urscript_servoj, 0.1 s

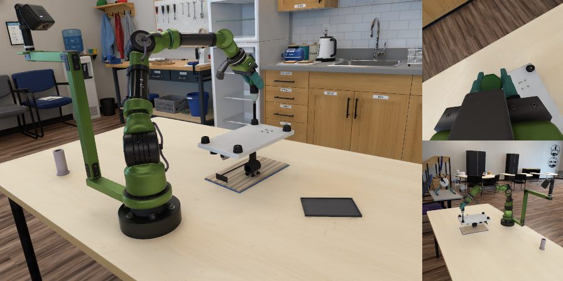R joints -52 36 -70 81 16 55 -9, 570 18 1051, 59 -21 -78, -34 -94 -1, 36. Camera -481 -666 1258, 71 63 -32, 65 -76 -6
servoj([-0.9083, 0.6310, -1.2147, 1.4090, 0.2739, 0.9590, -0.1611])
rq_move(157)

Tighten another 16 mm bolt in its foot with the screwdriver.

servoj([-0.9122, 0.6335, -1.2138, 1.4184, 0.2716, 0.9588, -0.1611])
rq_move(184)
